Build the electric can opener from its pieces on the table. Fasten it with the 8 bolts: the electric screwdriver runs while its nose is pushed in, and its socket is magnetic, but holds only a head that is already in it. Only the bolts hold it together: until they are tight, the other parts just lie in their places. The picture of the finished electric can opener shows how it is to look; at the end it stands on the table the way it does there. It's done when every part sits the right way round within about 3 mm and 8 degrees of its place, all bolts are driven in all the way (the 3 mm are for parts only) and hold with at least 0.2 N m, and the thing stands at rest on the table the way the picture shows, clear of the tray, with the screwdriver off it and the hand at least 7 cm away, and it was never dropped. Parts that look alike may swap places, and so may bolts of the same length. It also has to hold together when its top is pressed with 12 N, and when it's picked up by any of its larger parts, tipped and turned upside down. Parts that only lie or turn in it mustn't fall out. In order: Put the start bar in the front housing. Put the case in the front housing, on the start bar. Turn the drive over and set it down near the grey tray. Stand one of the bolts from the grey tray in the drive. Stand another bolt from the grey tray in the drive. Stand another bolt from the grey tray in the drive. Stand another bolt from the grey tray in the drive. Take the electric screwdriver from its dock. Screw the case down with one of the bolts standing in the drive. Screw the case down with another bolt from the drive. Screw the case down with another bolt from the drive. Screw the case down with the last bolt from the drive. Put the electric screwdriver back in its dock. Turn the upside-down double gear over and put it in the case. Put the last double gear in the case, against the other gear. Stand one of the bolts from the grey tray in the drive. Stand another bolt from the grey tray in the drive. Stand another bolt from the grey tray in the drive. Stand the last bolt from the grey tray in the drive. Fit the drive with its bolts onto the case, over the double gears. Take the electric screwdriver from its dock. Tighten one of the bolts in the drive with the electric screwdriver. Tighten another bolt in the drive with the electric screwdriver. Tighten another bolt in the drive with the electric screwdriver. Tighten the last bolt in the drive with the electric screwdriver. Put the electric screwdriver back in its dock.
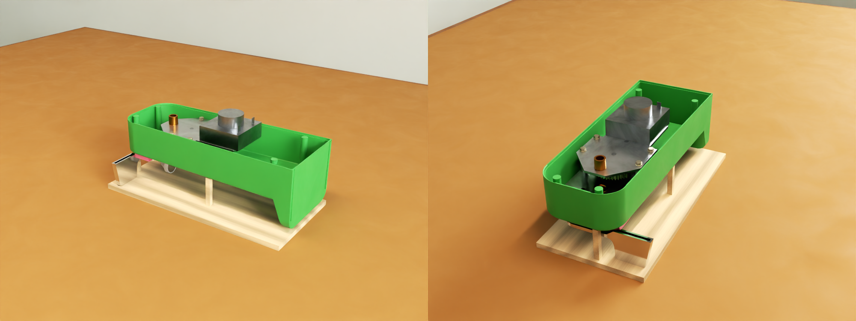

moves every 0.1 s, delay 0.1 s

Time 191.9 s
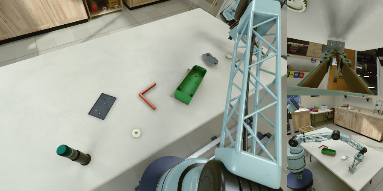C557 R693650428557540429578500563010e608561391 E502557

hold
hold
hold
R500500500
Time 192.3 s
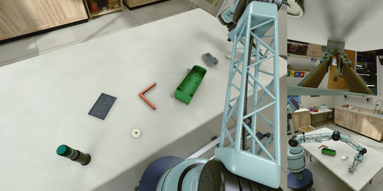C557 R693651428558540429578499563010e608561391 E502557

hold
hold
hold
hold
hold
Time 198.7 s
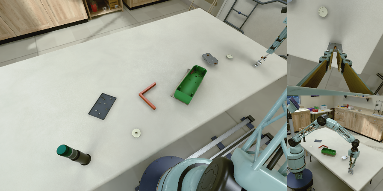C557 R699633421501600500578499563015e632494340 E502557

R519508477526501521500
R517514479525501521500
R513518484524501520500
R508525493522500518500
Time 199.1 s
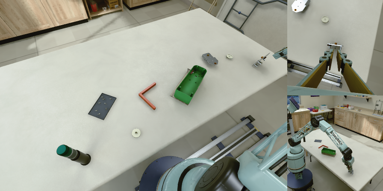C557 R707637411472589535578500562015e656497319 E502557

R500529502518500515500
R494531509512500510500
R490527513507501505500
R491519511
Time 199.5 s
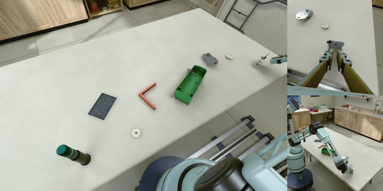C557 R707648412458574552578500563015e667509319 E502557

R493512507
R497506503
hold
hold
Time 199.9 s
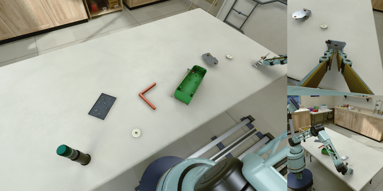C557 R704652415458573554578500562015e668511320 E502557

hold
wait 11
R499501500
R498502501
R496505503
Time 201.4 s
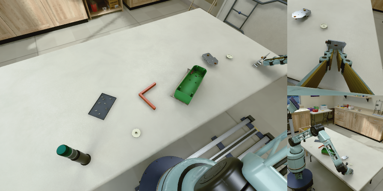C557 R704653415458573554578500562015e667511320 E502557

R495509506
R495509506
R497506504
hold
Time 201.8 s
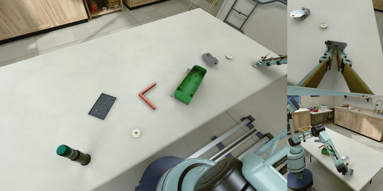C557 R702656417458573553578500562015e667512322 E502557

R500501500
R500500500500500500485
hold
hold
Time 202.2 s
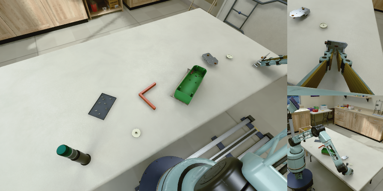C557 R702656417458573553578500562007e667513323 E502557

hold
hold
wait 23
R500495500
R500488500
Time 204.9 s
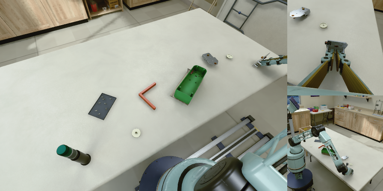C557 R702655417458573554578500562006e667512322 E502557

R499482500497500498500
R499481500494500495500
R498487501488500491500
R498493502482500486500
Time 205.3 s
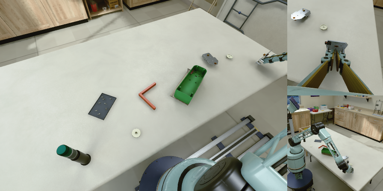C557 R702649417463579548579500562006e661505323 E502557

R497498503477499482500
R498498503476499480500
R498498504476500480500
R498499504477500480500
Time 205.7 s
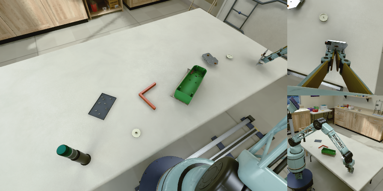C557 R701649418483596521578500562006e646499333 E502557

R498500504477500480500
R498501504477500480500
R498502504476500479500
R498502503475500479500
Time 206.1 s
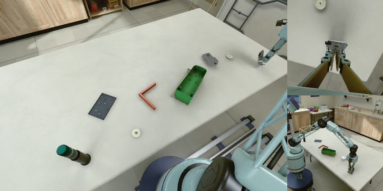C557 R700649419509599490578499562006e633502348 E502557

R498502504474500478500
R498502504474500478500
R498503504474499478500
R499504503476499479500
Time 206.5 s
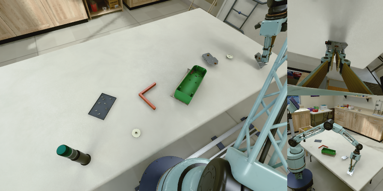C557 R699650420534585459578499563006e622518367 E502557

R499505503479500482500
R499508502484500486500
R499511502489499490500
R499512501
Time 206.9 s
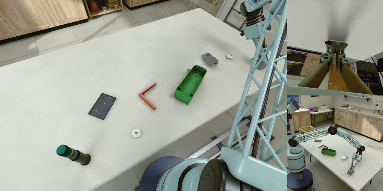C557 R699653421548565442578498563006e616536379 E502557

R499510500
R499505499500500500500
hold
hold
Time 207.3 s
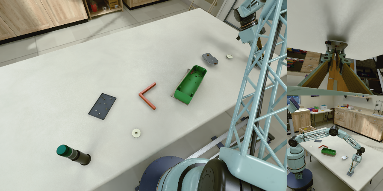C557 R699656421550563441577498563006e615539381 E502557

hold
hold
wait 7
R500501500
R500502500
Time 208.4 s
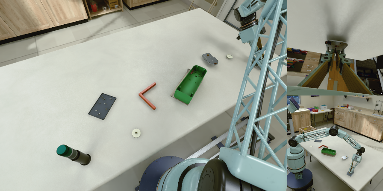C557 R699656421550564441578498563006e616539381 E502557

R500502500
R500501500
hold
hold
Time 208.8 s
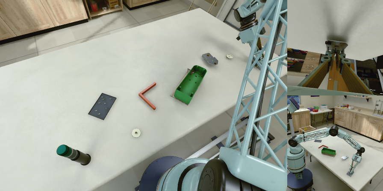C557 R699657421550564441578498563006e616539381 E502557

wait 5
R500501500500500500514
R500501500500500500508
hold
hold
hold
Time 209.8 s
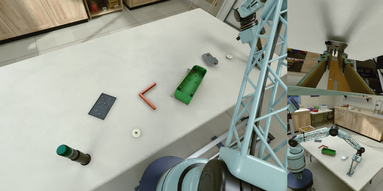C557 R699657421550564441578498563015e616539381 E502557

hold
hold
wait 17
R498499502
R495495506
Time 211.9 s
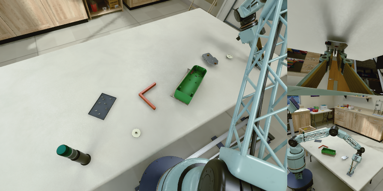C557 R699657421550564441578498563015e616539381 E502557

R492490510501501500500
R491487511502504500500
R493486509505509500531
R496489504510516501500
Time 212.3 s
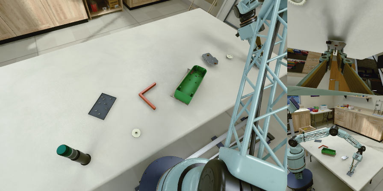C557 R695652425546566441581496559015e614539381 E502557

R501490498514522501500
R505493494516525502500
R505495493517526502500
R506496492518527502500
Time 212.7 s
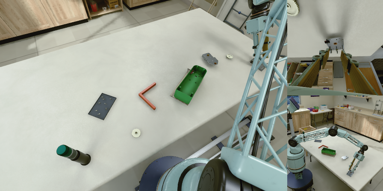C557 R696649424527578444595487528046e623536376 E502557

R506497492518528502500
R506497492518528502500
R505498492518527502500
R506497492519527502500
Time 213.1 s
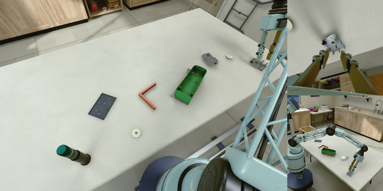C557 R698647421507590458598486487046e633526365 E502557

R506498493520527503500
R507498492520527503500
R507499492519527502500
R507499492519527502500
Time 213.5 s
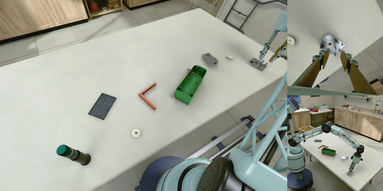C557 R701647418494598482586496450046e640512351 E502557

R506500492518525502500
R506501491516522502500
R505503493514518501500
R505507495510514501500
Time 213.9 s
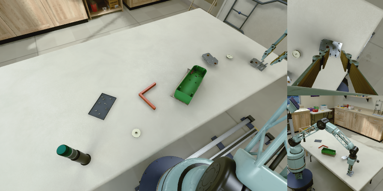C557 R704648415491599506567510426046e643500338 E502557

R502509497506509501500
R501511500
R499509501
hold
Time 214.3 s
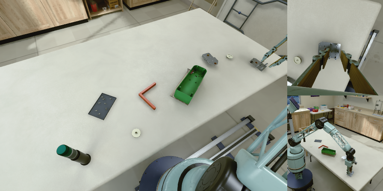C557 R704651415491599512560515422046e644500336 E502557

hold
hold
R500500500501500500500
hold
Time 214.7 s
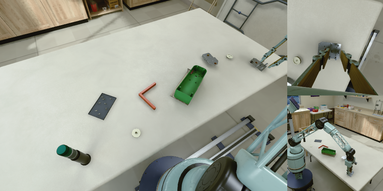C557 R704652415491599512560515422046e644500336 E502557

hold
R500500500
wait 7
R500501500
R499508501
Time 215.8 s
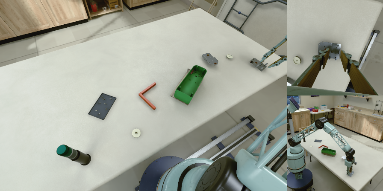C557 R704652415491599513560516422046e644500336 E502557

R498516501
R498517501
R499510500
R500503500
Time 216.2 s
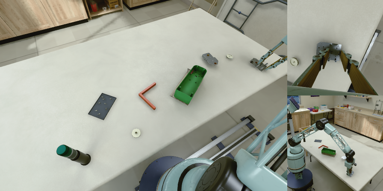C557 R703657415490599512560516422046e646502337 E502557

hold
hold
R500499500500500500460
R500500501500500500460
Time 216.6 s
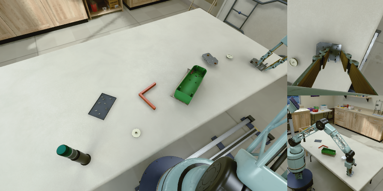C557 R703658415490599513560516422044e646502337 E502557

R500500501500500500460
R500501500500500500490
R500501500500500500490
R500501500500500500490
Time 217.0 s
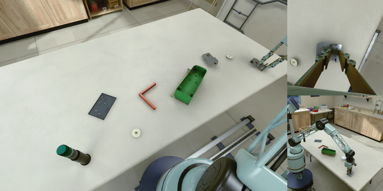C557 R703657415491599512560515422033e645502337 E502557

hold
hold
hold
hold
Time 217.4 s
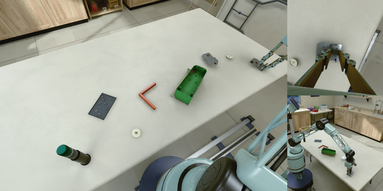C557 R703657415491599512560515422032e645502337 E502557

hold
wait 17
R500496500
R500488499
R499475499
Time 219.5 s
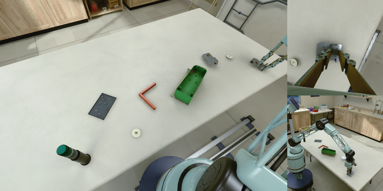C557 R703657415491599512560515422032e645501337 E502557

R497462499500501500500
R489456497499504500500
R480455494498508500500
R469461491498511501500
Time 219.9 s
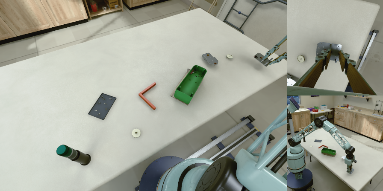C557 R700642414492599513557515420032e638491332 E502557

R461466489497513501500
R455474487497514502500
R453481487496515502500
R451486485496515502500
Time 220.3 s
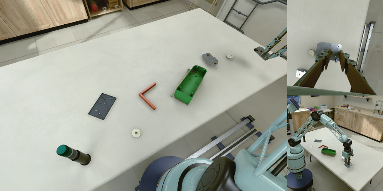C557 R684629409495599512541513410032e624476325 E502557

R449488485496516502500
R448491484496516502500
R448496484497516502500
R447498484497516502500
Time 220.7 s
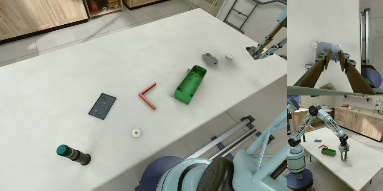C557 R664625403497599510519510402032e610466320 E502557

R447498484497516502500
R448497485496516502500
R447498486496516502500
R447499486496516502500
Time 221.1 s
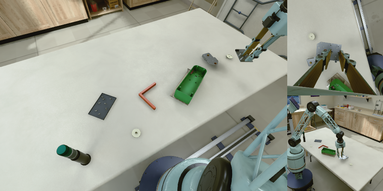C557 R642624396498600507495507400032e597459316 E502557

R448501485497516502500
R449503485497515503500
R450504485497515503500
R450506485497514502500
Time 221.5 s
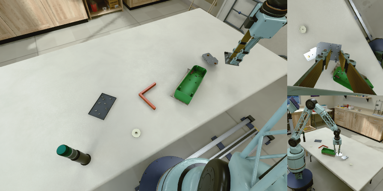C557 R620625390499600504472504404032e586455313 E502557

R448506485497514502500
R447507485498513502500
R447507484498512502500
R450507485498511502500
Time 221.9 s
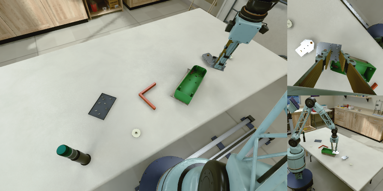C557 R599628384499600501454501411032e575452311 E502557

R453508486498509502500
R459509489498507503500
R467507491499504503500
R476505493
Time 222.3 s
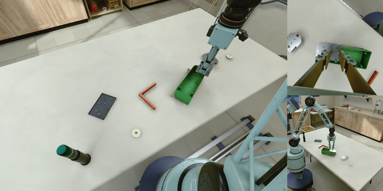C557 R581632379499600500443499418032e568451312 E502557

R484502495
R492501498
hold
R500499500
